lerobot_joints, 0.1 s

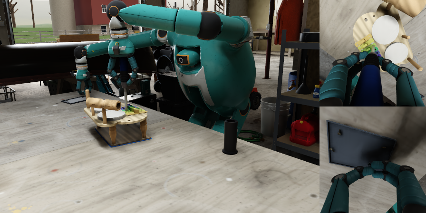R joints 42 82 -23 87 -98 85 -15, 467 -505 28, 0 0 -100, -89 -46 0, 0, tips 0 -5 128, 12 5 130, -12 5 130. L joints 108 47 -64 73 -88 102 4, 584 136 205, -5 0 -100, 70 -72 -4, 17, tips 0 18 145, 12 -18 146, -12 -15 147. Torso joints 416. Base. Camera 1105 1008 383, -59 -76 -26, -79 62 -3
{"right_j1.pos": 42.1, "right_j2.pos": 81.6, "right_j3.pos": -23.4, "right_j4.pos": 87.2, "right_j5.pos": -98.1, "right_j6.pos": 84.8, "right_j7.pos": -14.8, "right_grip.pos": 0, "right_thumb_x.pos": 0.0, "right_thumb_y.pos": -5.3, "right_thumb_z.pos": 128.1, "right_index_x.pos": 11.5, "right_index_y.pos": 4.7, "right_index_z.pos": 129.6, "right_middle_x.pos": -11.5, "right_middle_y.pos": 5.2, "right_middle_z.pos": 129.9, "left_j1.pos": 107.8, "left_j2.pos": 47.3, "left_j3.pos": -64.0, "left_j4.pos": 72.6, "left_j5.pos": -87.6, "left_j6.pos": 102.3, "left_j7.pos": 3.8, "left_grip.pos": 13, "left_thumb_x.pos": 0.0, "left_thumb_y.pos": 17.6, "left_thumb_z.pos": 144.6, "left_index_x.pos": 11.5, "left_index_y.pos": -18.0, "left_index_z.pos": 145.7, "left_middle_x.pos": -11.5, "left_middle_y.pos": -14.7, "left_middle_z.pos": 146.9, "t1.pos": 416.0, "forward.pos": 0.0, "left.pos": 0.0, "turn_left.pos": 0.0}

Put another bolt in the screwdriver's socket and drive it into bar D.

{"right_j1.pos": 42.1, "right_j2.pos": 81.9, "right_j3.pos": -23.2, "right_j4.pos": 87.5, "right_j5.pos": -97.8, "right_j6.pos": 85.0, "right_j7.pos": -14.7, "right_grip.pos": 0, "right_thumb_x.pos": 0.0, "right_thumb_y.pos": -4.9, "right_thumb_z.pos": 127.5, "right_index_x.pos": 11.5, "right_index_y.pos": 4.7, "right_index_z.pos": 128.8, "right_middle_x.pos": -11.5, "right_middle_y.pos": 4.9, "right_middle_z.pos": 129.6, "left_j1.pos": 108.2, "left_j2.pos": 47.3, "left_j3.pos": -63.9, "left_j4.pos": 72.5, "left_j5.pos": -87.4, "left_j6.pos": 102.6, "left_j7.pos": 3.9, "left_grip.pos": 2, "left_thumb_x.pos": 0.0, "left_thumb_y.pos": -9.3, "left_thumb_z.pos": 130.7, "left_index_x.pos": 11.5, "left_index_y.pos": 9.0, "left_index_z.pos": 132.7, "left_middle_x.pos": -11.5, "left_middle_y.pos": 0.2, "left_middle_z.pos": 140.9, "t1.pos": 416.0, "forward.pos": 0.0, "left.pos": 0.2, "turn_left.pos": 0.0}
